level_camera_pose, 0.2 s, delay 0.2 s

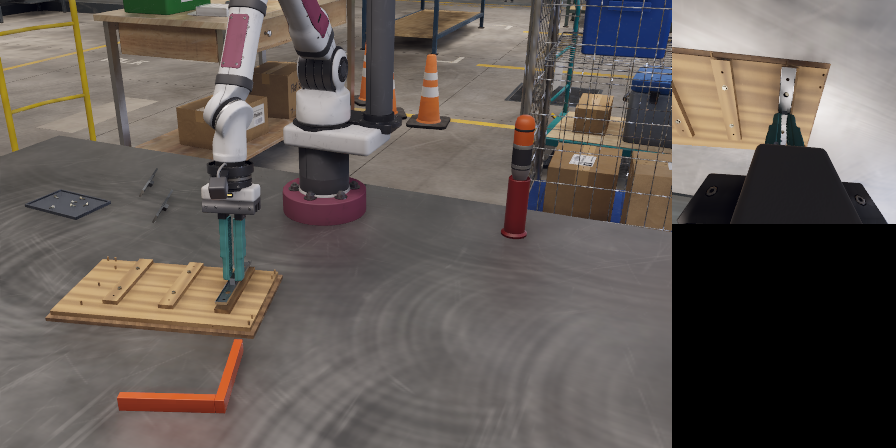R -163 511 953, -2 99 -15, 99 -1 -16, 7. Camera 1318, 0 41 91, 100 1 0
R459628488498599485599499484007

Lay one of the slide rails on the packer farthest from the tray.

hold
